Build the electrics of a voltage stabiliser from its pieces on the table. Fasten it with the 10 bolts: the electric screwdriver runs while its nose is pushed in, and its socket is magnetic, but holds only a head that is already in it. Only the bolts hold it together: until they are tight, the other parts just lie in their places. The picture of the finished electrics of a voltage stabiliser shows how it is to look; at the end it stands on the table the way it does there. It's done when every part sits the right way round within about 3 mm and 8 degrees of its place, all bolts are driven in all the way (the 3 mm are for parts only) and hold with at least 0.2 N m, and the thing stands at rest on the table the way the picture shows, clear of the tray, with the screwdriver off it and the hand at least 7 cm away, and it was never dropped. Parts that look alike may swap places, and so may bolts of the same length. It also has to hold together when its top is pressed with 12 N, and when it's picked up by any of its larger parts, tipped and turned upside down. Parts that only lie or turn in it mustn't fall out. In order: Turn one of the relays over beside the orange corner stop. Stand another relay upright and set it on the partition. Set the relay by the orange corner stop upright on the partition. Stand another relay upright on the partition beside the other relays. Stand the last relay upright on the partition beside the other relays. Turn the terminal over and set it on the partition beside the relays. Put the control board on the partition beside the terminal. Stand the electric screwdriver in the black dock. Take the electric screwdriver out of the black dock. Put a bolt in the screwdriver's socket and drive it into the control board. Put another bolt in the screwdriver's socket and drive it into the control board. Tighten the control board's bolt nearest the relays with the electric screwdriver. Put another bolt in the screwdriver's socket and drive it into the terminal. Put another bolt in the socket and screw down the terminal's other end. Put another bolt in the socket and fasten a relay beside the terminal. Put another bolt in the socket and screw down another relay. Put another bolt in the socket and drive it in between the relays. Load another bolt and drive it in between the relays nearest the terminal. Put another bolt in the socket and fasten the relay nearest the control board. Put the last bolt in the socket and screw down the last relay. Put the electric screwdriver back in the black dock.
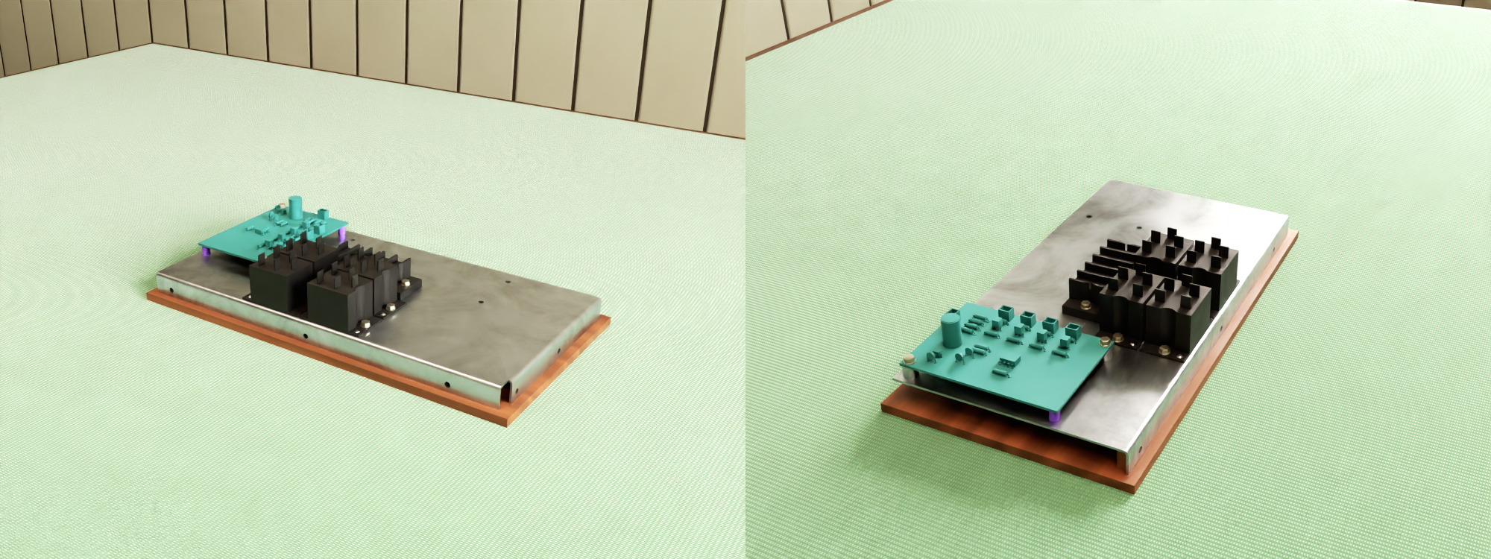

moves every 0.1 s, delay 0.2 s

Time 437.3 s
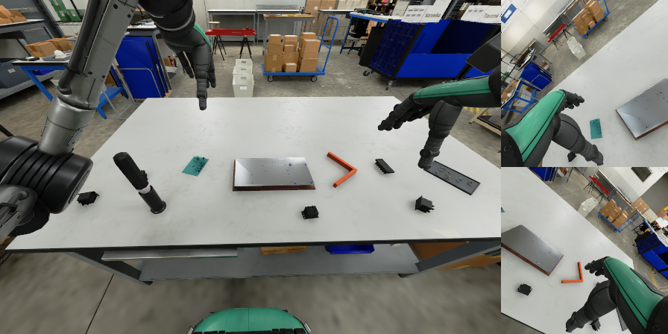C546 R579550318499600501498499600096t515488623i521606624m504606625r487607622l472604602e625503221 L480538349500600500501500400096t515512623i521394624m504394625r487393622l472396602e425547294 E498536

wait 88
E486497
E460490
E425481
E395473
E378469
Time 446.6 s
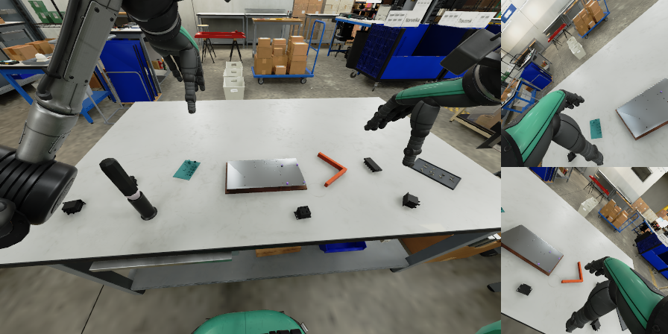C545 R571550324499600500490499600096t515488623i521606624m504606625r487607622l472604602e625503231 L470538347500600500510500400096t515512623i521394624m504394625r487393622l472396602e420548288 E494535

E378469
E396474
E430482
hold
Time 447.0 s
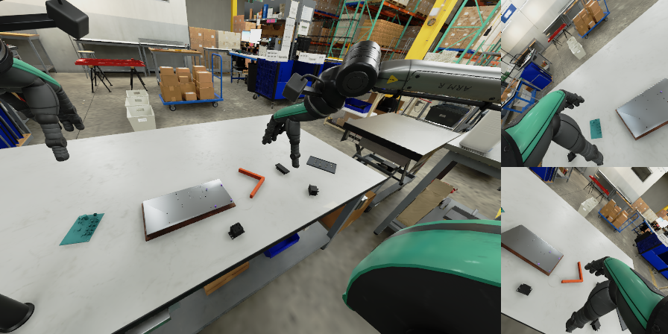C536 R520553344499600500445499584096t515488623i521606624m504606625r487607622l472604602e611506286 L420541317500600500555500416096t515512623i521394624m504394625r487393622l472396602e403550241 E466528

hold
hold
hold
hold
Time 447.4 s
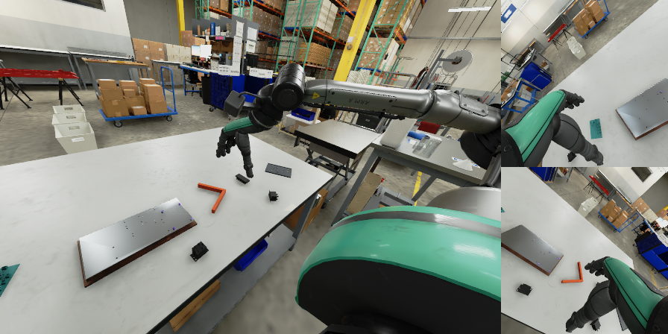C532 R500554345499600500431499572096t515488623i521606624m504606625r487607622l472604602e600507304 L406542300500600500569500428096t515512623i521394624m504394625r487393622l472396602e403551223 E455525

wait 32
E511500
E534500
E564500
E596500
E624500
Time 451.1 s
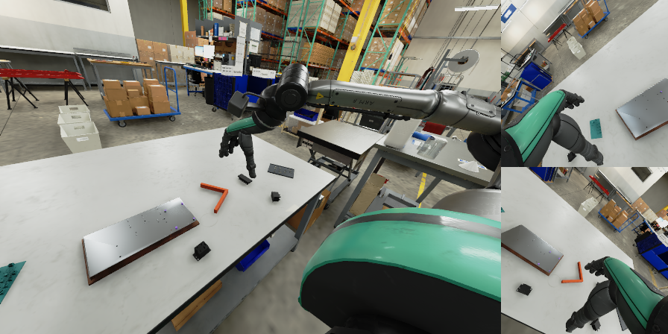C532 R501554345499600500432499573096t515488623i521606624m504606625r487607622l472604602e601507303 L407542302500600500568500427096t515512623i521394624m504394625r487393622l472396602e403551224 E456525

E646500
E659500
E665500
E661500
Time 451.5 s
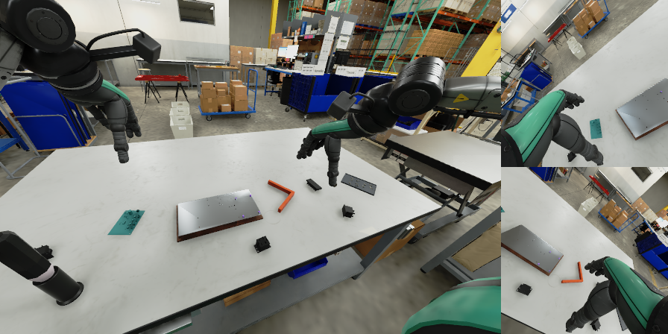C534 R547553336499600500466499594096t515488623i521606624m504606625r487607622l472604602e622507259 L443541333500600500534500406096t515512623i521394624m504394625r487393622l472396602e409551264 E479525

E649500
E629500
E602500
E569500
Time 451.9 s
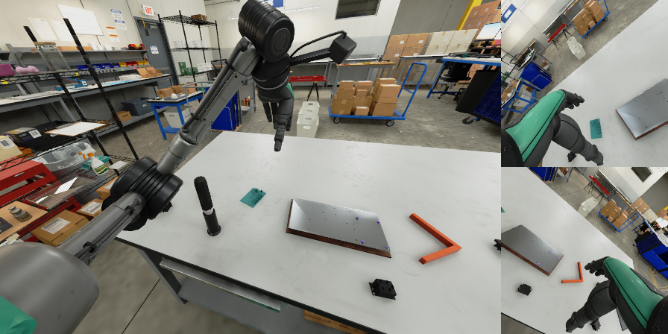C534 R608554277500600501540499592096t515488623i521606624m504606625r487607622l472604602e610507170 L531542346500600500460500408096t515512623i521394624m504394625r487393622l472396602e458551319 E523525

hold
hold
hold
hold
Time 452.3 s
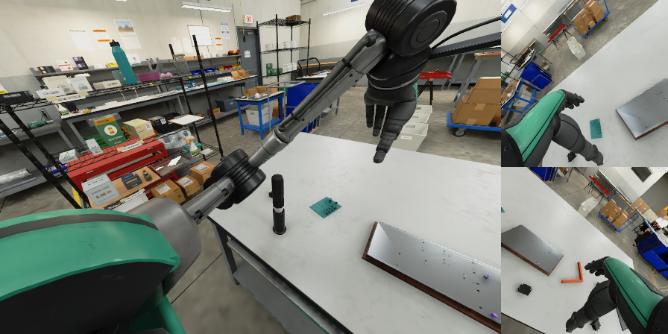C532 R618555237500600501570499572096t515488623i521606624m504606625r487607622l472604602e582508136 L570543329500600500430500428096t515512623i521394624m504394625r487393622l472396602e493552329 E544525

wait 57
E498501
E484505
E458513
E424523
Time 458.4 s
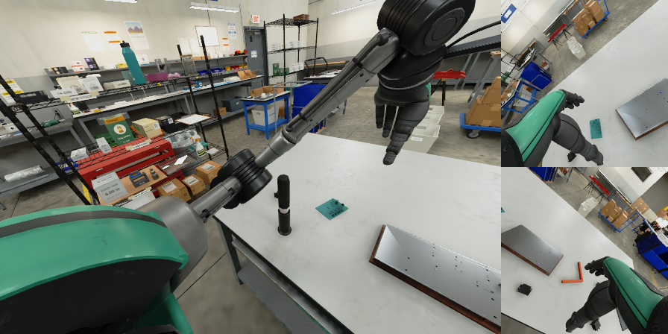C532 R618555235500600501571499571096t515488623i521606624m504606625r487607622l472604602e580508134 L572543328500600500429500429096t515512623i521394624m504394625r487393622l472396602e494552329 E545525

E392532
E367539
E350544
E344546
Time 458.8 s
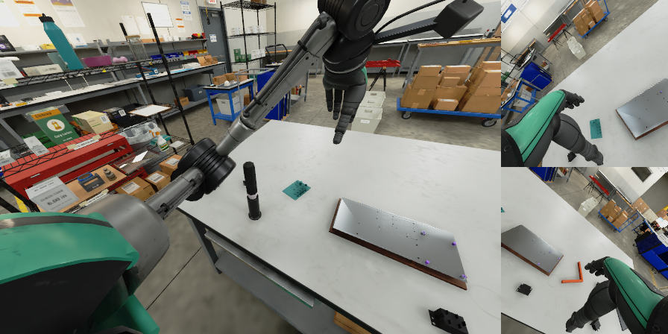C536 R615553257500600501556499583096t515488623i521606624m504606625r487607622l472604602e597506151 L552541340500600500444500417096t515512623i521394624m504394625r487393622l472396602e476551326 E534528

E349545
E365540
E390533
E422523
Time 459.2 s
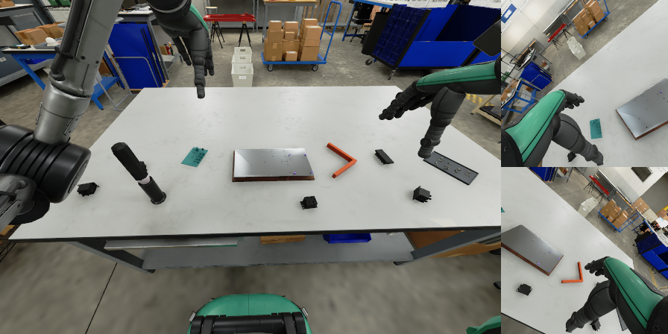C549 R579549319499600501498499600096t515488623i521606624m504606625r487607622l472604602e625502222 L479537350500600500502500400096t515512623i521394624m504394625r487393622l472396602e425546295 E498539

hold
hold
hold
hold
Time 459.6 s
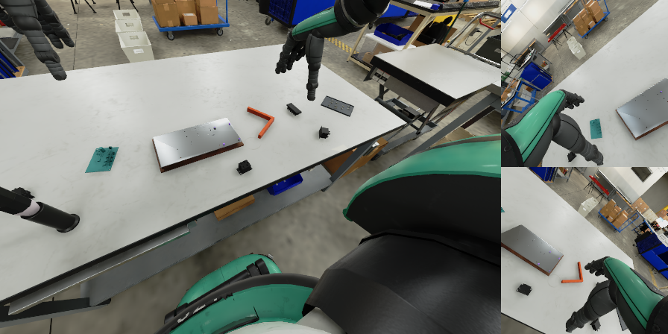C555 R530547346499600500453499588096t515488623i521606624m504606625r487607622l472604602e616500280 L428535328500600500547500412096t515512623i521394624m504394625r487393622l472396602e404544254 E471547

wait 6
R500499500 L500499500
hold
R500498499e500506499 L500498499e495497501
Re499511498
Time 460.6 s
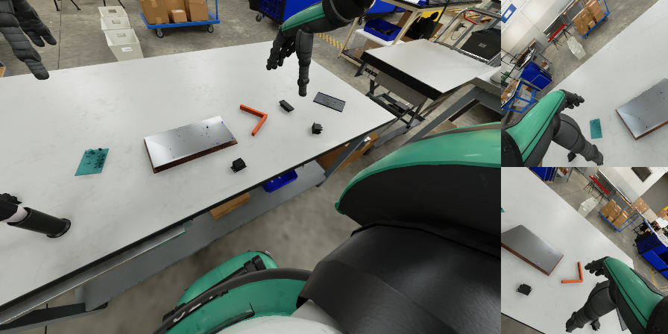C555 R528547346499600500451499587096t515488623i521606624m504606625r487607622l472604602e614500283 L426534327500600500549500413096t515512623i521394624m504394625r487393622l472396602e404544252 E470547

Re498516498 Le490497503
R500498501e498517499 Le489493502
Re498519500 L500498500
Re497519500 Le492497503
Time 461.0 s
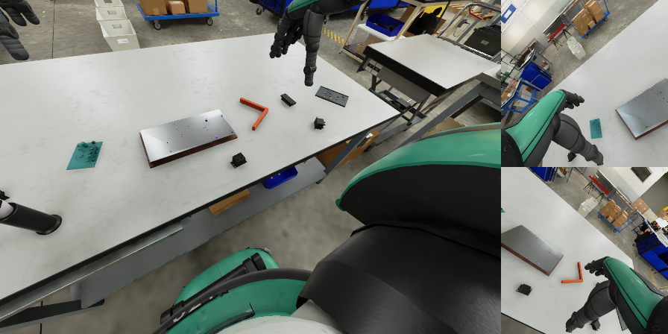C557 R529540344499600500451499587096t515488623i521606624m504606625r487607622l472604602e615497280 L427528324500600500549500413096t515512623i521394624m504394625r487393622l472396602e403537251 E470547

R500500500e497518501 L501499500
R500500500e497516501 L500499499e493497501
L500500500
R500500499e498508501
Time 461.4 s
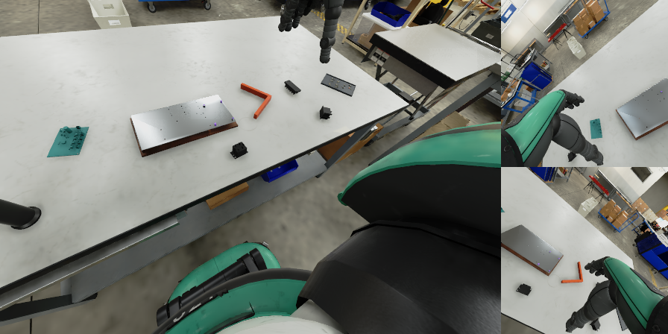C559 R532531340499600500452499588096t515488623i521606624m504606625r487607622l472604602e617496275 L430518321500600500548500412096t515512623i521394624m504394625r487393622l472396602e402526249 E470547

Le498499500
hold
hold
hold
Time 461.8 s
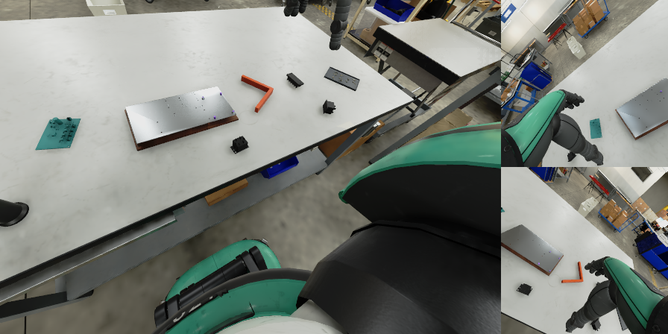C560 R533527338499600500452500588096t515488623i521606624m504606625r487607622l472604602e617496274 L431515319500600500548500412096t515512623i521394624m504394625r487393622l472396602e401522248 E470547

hold
hold
hold
hold
hold
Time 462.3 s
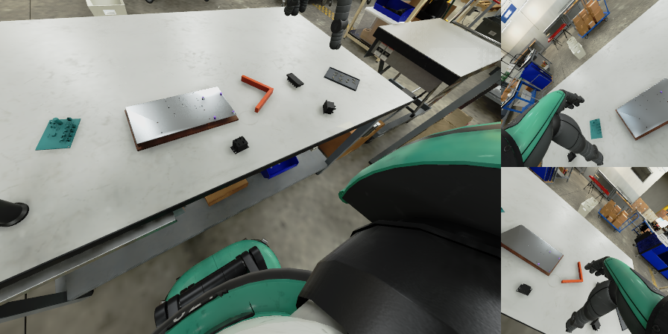C560 R533527338499600500452499588096t515488623i521606624m504606625r487607622l472604602e617496274 L431514319500600500548500412096t515512623i521394624m504394625r487393622l472396602e401522248 E470547

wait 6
R499500500500501501500
R497500500498502503500
R495500499497503507500
R491499499495505511500
R488499499493507514500
R485498499490509517500e502504503
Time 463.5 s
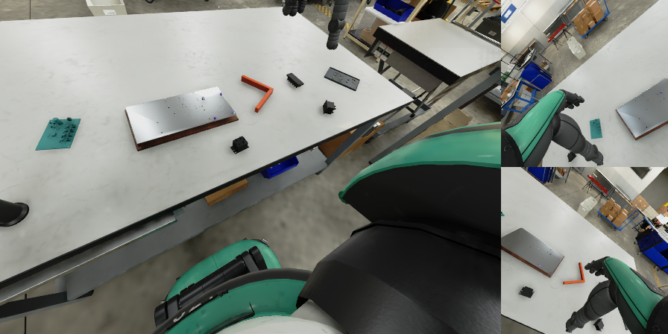C560 R531527338494600498454499589096t515488623i521606624m504606625r487607622l472604602e617496274 L431515319500600500548500412096t515512623i521394624m504394625r487393622l472396602e401522248 E470547

R482497499488511520500
R481494499486513523500
R479492499483514525500
R478489501480515528500
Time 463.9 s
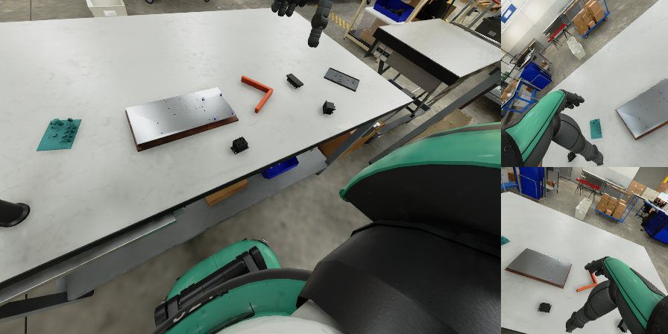C560 R524526338470594487466502594096t515488623i521606624m504606625r487607622l472604602e618499276 L431515319500600501548500412096t515512623i521394624m504394625r487393622l472396602e401522248 E470547

R477486502476516530500
R477483504472517531500e502517510
R478481506469518532500e501518512
R480479509466518533500
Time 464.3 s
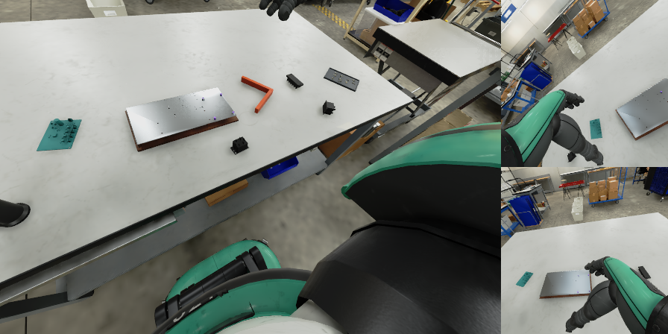C560 R513521337432569474483519597096t515488623i521606624m504606625r487607622l472604602e619504278 L431515319500600500548500412096t515512623i521394624m504394625r487393622l472396602e401522248 E470547

R483477511462518534500e500517511
R486477514458517534500
R488478518455515535500e498519513
R490482522452514534500
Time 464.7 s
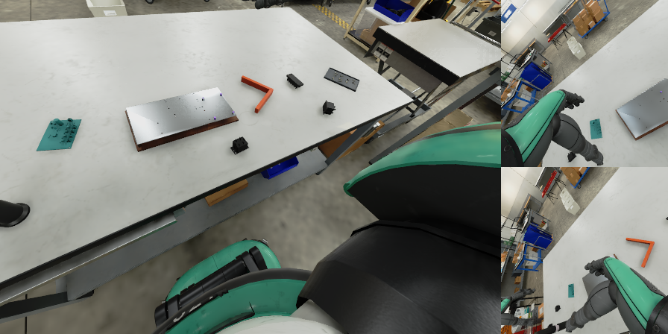C560 R504510341404515475488558581096t515488623i521606624m504606625r487607622l472604602e619511283 L431515319500600500548500412096t515512623i521394624m504394625r487393622l472396602e401522248 E470547

R492485524449512534500e495519515
R494489526446510533500
R495494526445508533500
R495500527444507532500
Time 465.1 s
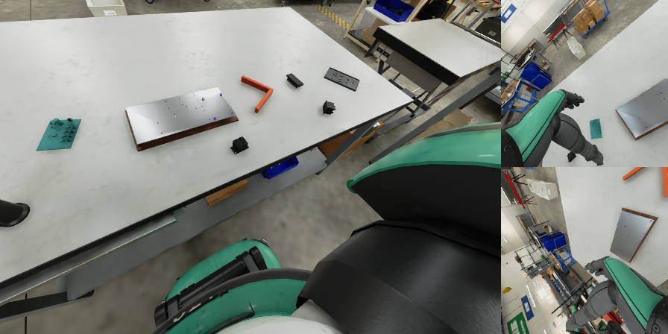C560 R500499351409458506462587533096t515488623i521606624m504606625r487607622l472604602e618519289 L431515319500600500548500412096t515512623i521394624m504394625r487393622l472396602e401522248 E470547

R494505526444505531500
R492510525444503531500e489516516
R490516523444501530500 Le500500500
R488519519445500529500
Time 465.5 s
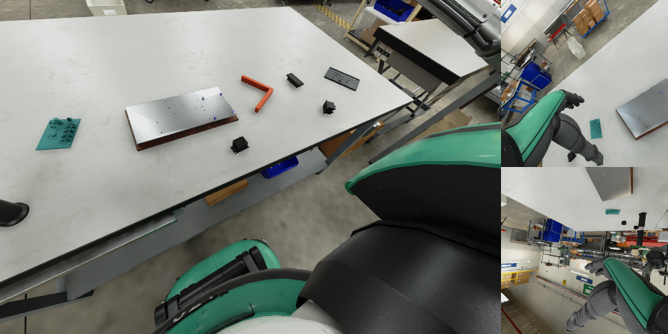C560 R499499365437446556425561474096t515488623i521606624m504606625r487607622l472604602e615526296 L431514319500600500548500412096t515512623i521394624m504394625r487393622l472396602e401522248 E470547

R485525516446499528500
R484521514448500528500
R483524510450500526500
R482525506452499525500
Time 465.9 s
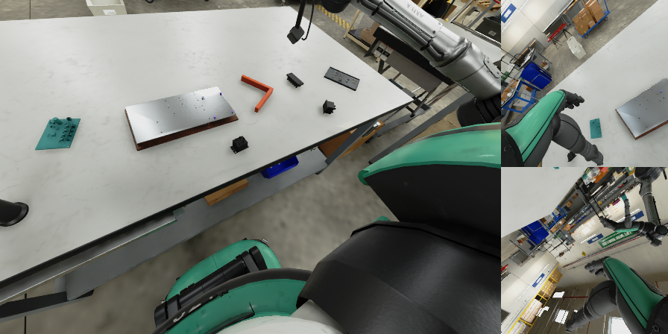C560 R496507374453477585412500452096t515488623i521606624m504606625r487607622l472604602e610531302 L431515319500600500548500412096t515512623i521394624m504394625r487393622l472396602e401522248 E470547

R481525504455500523500e486507512
R481525503458501522500e487504511
R482521501462501520500
R483522499464501519500e488504510
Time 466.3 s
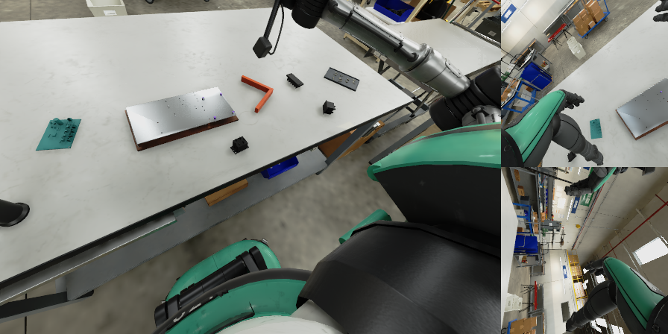C560 R487521378452528583427434480096t515488623i521606624m504606625r487607622l472604602e604535308 L431515319500600500548500412096t515512623i521394624m504394625r487393622l472396602e401522248 E470547

R484519499467502517500
R486517498471503515500e490501508
R488516497474503513500
R490513497478503511500e492500506
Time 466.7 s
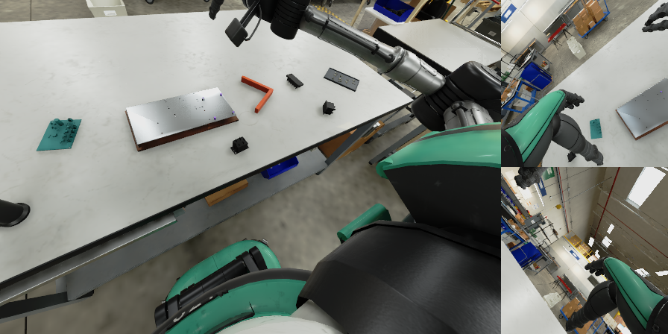C560 R479531377442552562449417522096t515488623i521606624m504606625r487607622l472604602e599536312 L431515319500600500548500412096t515512623i521394624m504394625r487393622l472396602e401522248 E470547

R491512498481503509500
R492509499484503507500e493499504
R494508498488502505500
R496504498492502504500
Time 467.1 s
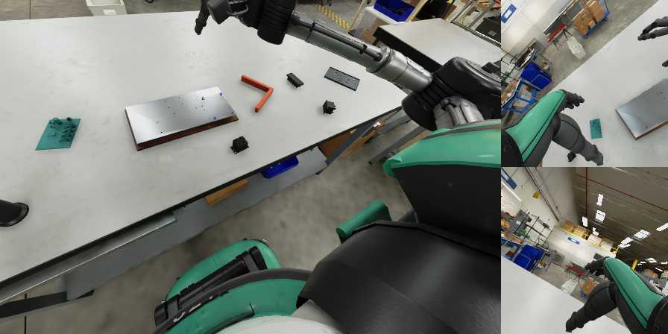C560 R474537376434560546465422552096t515488623i521606624m504606625r487607622l472604602e595536315 L431514319500600500548500412096t515512623i521394624m504394625r487393622l472396602e401522248 E470547

R498504499495501502500
hold
hold
hold
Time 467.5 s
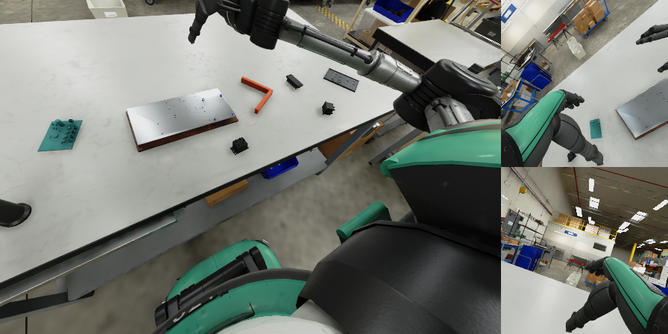C559 R472540375431562539471428563096t515488623i521606624m504606625r487607622l472604602e593538316 L431515320500600500548500412096t515512623i521394624m504394625r487393622l472396602e401522248 E470547

hold
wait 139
Rm500497500
Ri498500500m500480498r500487501l500497502
Ri496500500m500453483r500460494l502476507
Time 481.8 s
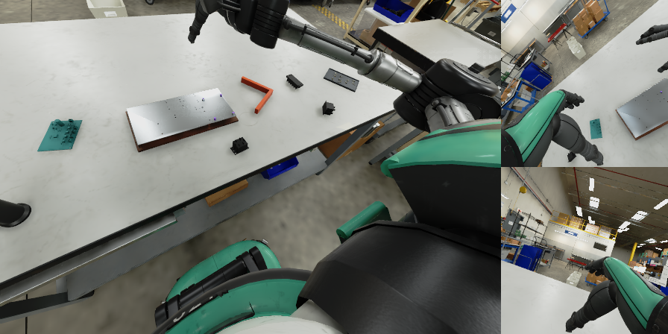C559 R472540375432562539471428563096t515488623i521606624m504606625r487607622l472604602e593538316 L431515320500600500548500412096t515512623i521394624m504394625r487393622l472396602e401522248 E470547

Ri495500500m502445459r502439468l506444494
Rm503462455r503450451l507440465
Ri498500500m502485468r502476457l504463454
Rr501495479l501491465
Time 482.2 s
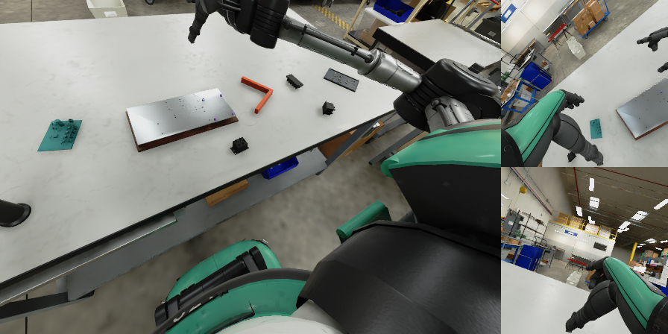C559 R472540375432562539471428563075t515488623i517605624m505550596r488551603l476560605e593538316 L431515320500600500548500412096t515512623i521394624m504394625r487393622l472396602e401522248 E470547

hold
Rm500500499r500501495l501501495
hold
hold
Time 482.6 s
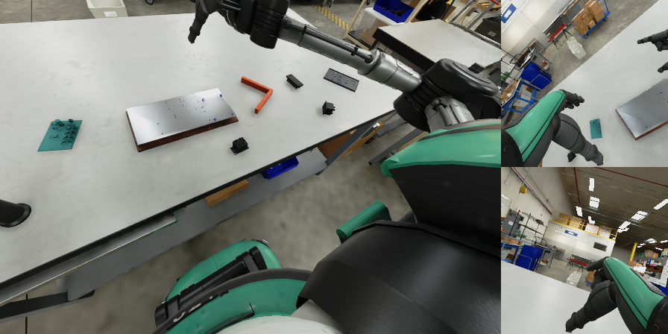C559 R472540375432562539471428563072t515488623i515605624m506543575r490539571l478538561e593538316 L431515320500600500548500412096t515512623i521394624m504394625r487393622l472396602e401522248 E470547

hold
Rr500500499
R502497496500502500500t500505501i500496501 L500495499
R507493489498505498500t500510502i500490502 L500486499
R513488481496509495500t500511501i500489501e507487498 L495480495e498483495
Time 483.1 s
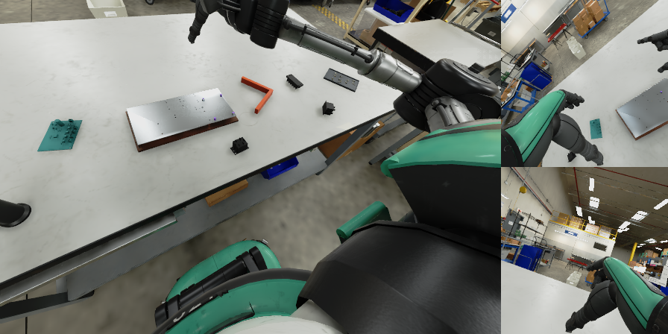C559 R472540375432562539471428563072t515488623i515606624m506543574r490540567l479539559e593538316 L431515320500600500548500412096t515512623i521394624m504394625r487393622l472396602e401522248 E470547

R517485475495513493500t500513500i500487500 L486482487500502500500e488481481
R518484472494515492500t500510500i500489500 L476491478500503500500e479486466
R516483472493516492500t500511500i500488500 L467503471500505500500e473493452
R515484473492517492500t500512500i500489500 L463513467500506500500e471499442
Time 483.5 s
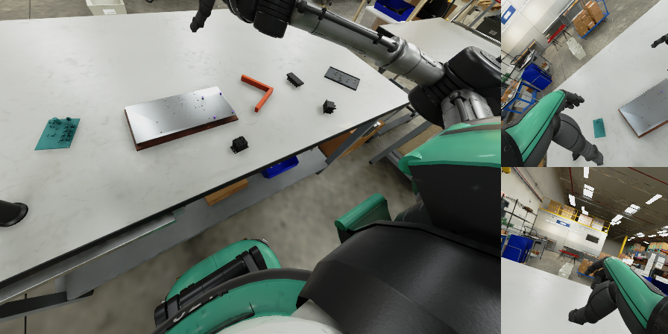C560 R478535367442568545476433571049t515503625i515590625m506543574r490540566l479539559e595533314 L427508316500600500547500412096t515512623i521394624m504394625r487393622l472396602e399516244 E470547

R515488475491517492500i500491500m500500499r500500499l500500499 L461520466500506499500
R516492477490516492500t501523496i502478496m500500497r500500497l500501498 L461521468500506499500e481517448
R517496477490516493500t503537490i504464489l501500497 L461519470500507500500
R516505477490517494500t499497500i499505500m500500501r500500501l500500501e480490509 L462519468500507500500
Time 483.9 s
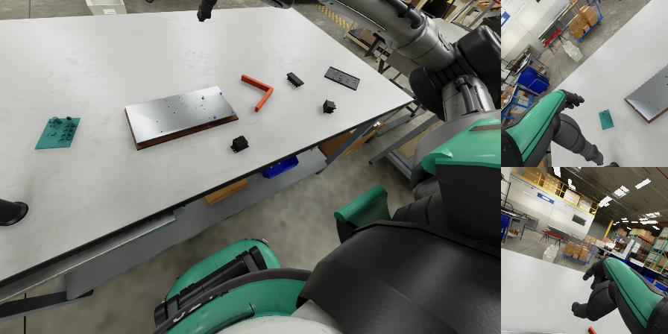C560 R486529356461579548488444582029t515516625i516576625m506543574r490540566l479539559e592528317 L412513303500600501539501408096t515512623i521394624m504394625r487393622l472396602e388515223 E470547

R514514480490517495500i498519504 L463518468500507500500
R511520483490517495500 L465517469500506500500
R509526486489517495500 L469518472499505500500e501513463
R507525489489517496500e481487507 L472514477499504500500
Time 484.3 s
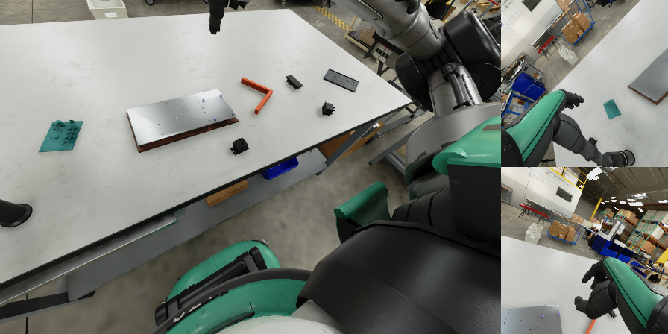C559 R492534348477587543505457590023t515521624i515574625m506543574r490540566l478539559e584526322 L395523290500600501530501404096t515512623i521394624m504394625r487393622l472396602e384523202 E470547

R507526491489516497500e489467501 L476512481e504506473
R508521490489517498500e492457497 L483505485501502500500
R510525488488517498500e490469497 L492505491
R508522489489517500500t501500500e490476498 Le501500497
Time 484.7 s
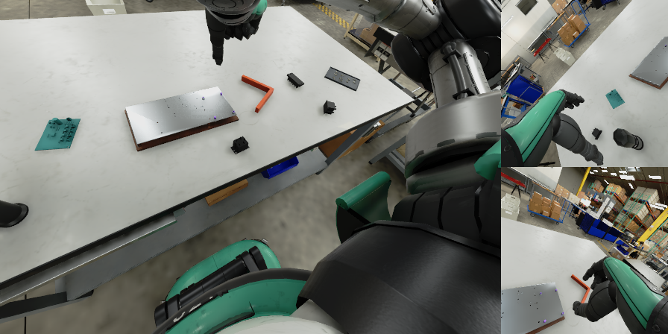C560 R497544342490594533525470592029t514516624i515577625m506543574r490540566l478539559e578519323 L384527280500600500525501403096t515512623i521394624m504394625r487393622l472396602e386524186 E470547

R508525489489517500500e490484499
R509530489488516500500e491496502 Le498508505
R508523489489516502500e496493499
R511530487489516502500e497498500 Le498508504
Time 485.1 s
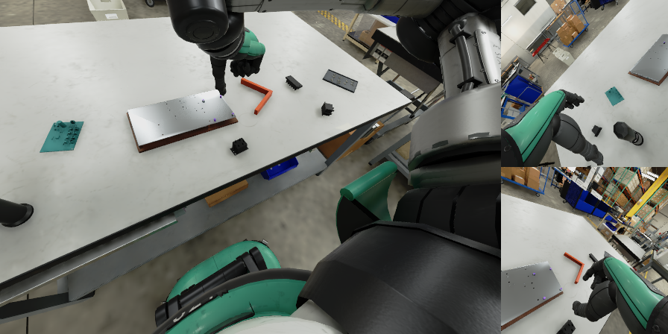C559 R500557338497598519547484587029t515516624i515577625m506543574r490540566l478539559e573513324 L382531280500600501524501403096t515512623i521394624m504394625r487393622l472396602e386527184 E470547

R510523488490516503500e500490497
R512532487489516503500e501496498
R510528489490516504500e503493497 L500498500e500499500
R511531489491515504500e504499499
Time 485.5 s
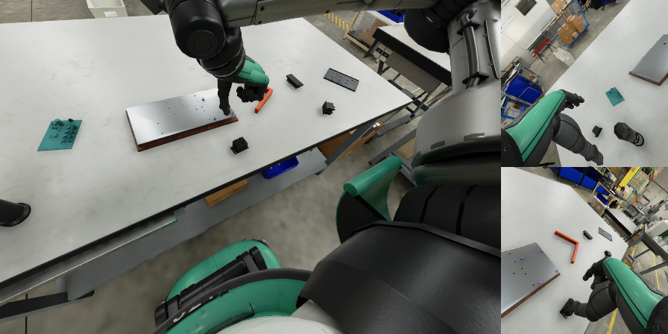C559 R504567332496600505567499574029t515516624i515577625m506543574r490540566l478539559e572508323 L383529280500600501524501403096t515512623i521394624m504394625r487393622l472396602e386526184 E470547

R509528490492513504500 Le501497499
R507527492494509503500e504510502
R504523496497505501500
R501513500
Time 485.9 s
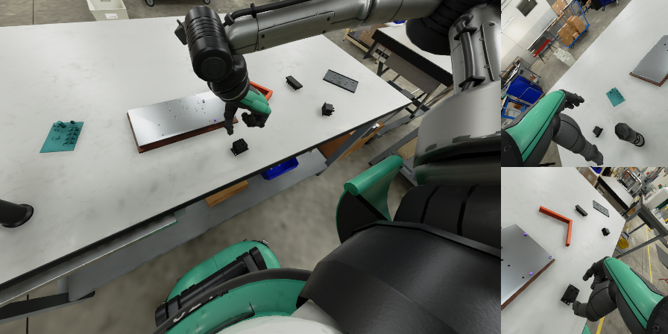C559 R508581328490599494580511559029t515516624i515577625m506543574r490540566l478539559e573508323 L383529280500600501524501403096t515512623i521394624m504394625r487393622l472396602e386526184 E470547

R501507500
hold
hold
hold
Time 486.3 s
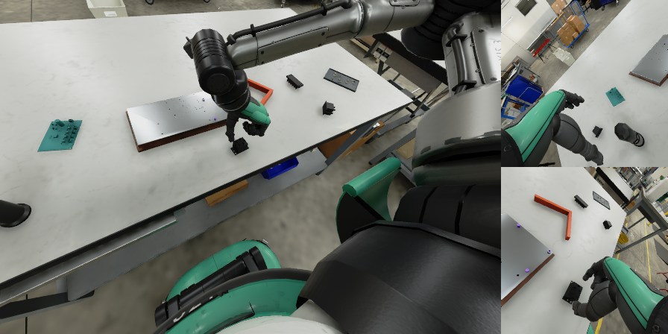C559 R509585327490599493582512556029t515516624i515577625m506543574r490540566l478539559e574511323 L383529280500600501524501403096t515512623i521394624m504394625r487393622l472396602e386526184 E470547

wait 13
R500501500
R500508500500500501500t500505500i500495500m500500499r500500499
R500514500t501511499i501489499m500500497r500500497l501501498
R500516499t501518497i502483497
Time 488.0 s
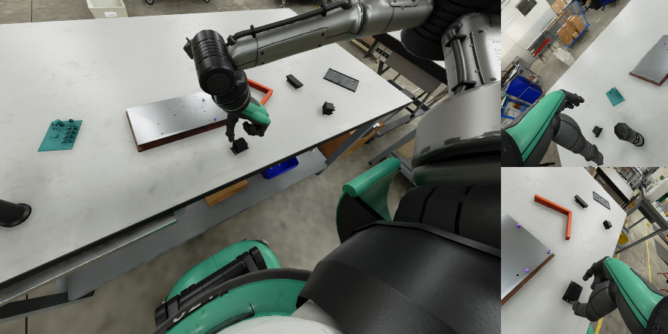C559 R509586327489599493582513556029t515517624i515577625m506543574r490540566l478539559e574511323 L383529280500600501524501403096t515512623i521394624m504394625r487393622l472396602e386526184 E470547

R499515499t499497500i499503500m500500501r500500501l500500501
R499513500
R500512499t499492502i498510502
Rt500502501i500502501
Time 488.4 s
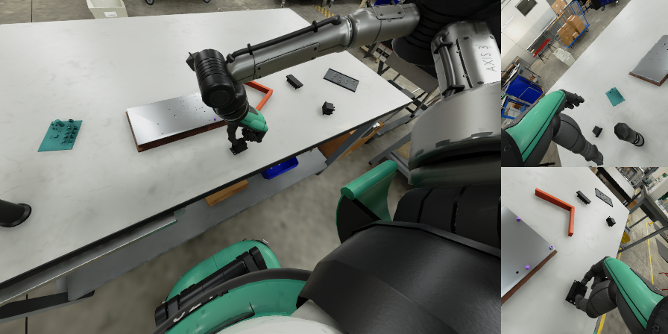C559 R508592327489599494582513556016t515525623i516568624m506543573r490540565l479539559e573514324 L383529280500600501524501403096t515512623i521394624m504394625r487393622l472396602e386527184 E470547

R500501500
Rt500507500
R500499500500499500500t500506500
Rt500506500
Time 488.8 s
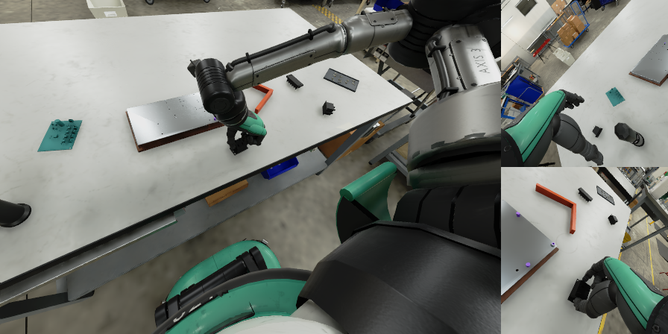C559 R508594327489599493582513556021t515523625i515574626m506543574r490540566l478539560e572515324 L383529280500600501524501403096t515512623i521394624m504394625r487393622l472396602e386526184 E470547

Rt500505500
Rt500500499i500497499
Rt501506498i501491498r500500499l501500499
Rt501512496i501484496m500500497r500500497l501500497
